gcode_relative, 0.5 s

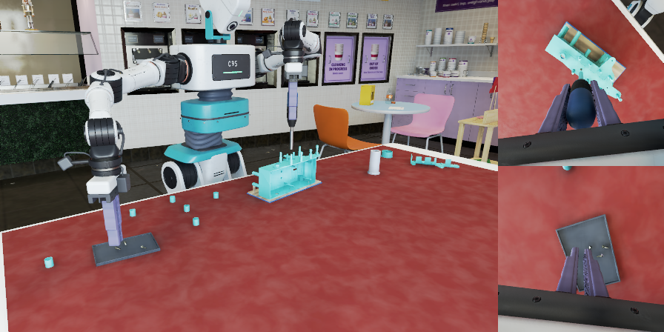R 429 -665 43, 0 0 -100, -72 69 0, 10. L 478 -48 270, 1 0 -100, -65 76 0, 35. Base. Camera 1193 -997 462, -66 69 -30, 72 69 -1

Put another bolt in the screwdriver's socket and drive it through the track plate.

T1 G91 G1 X-3.0 Y21.7 Z0.7 A-0.2 B-0.2 C-31.9 S10.0
T2 G91 G1 X0.0 Y0.0 Z0.0 A0.0 B0.0 C0.0 S24.8
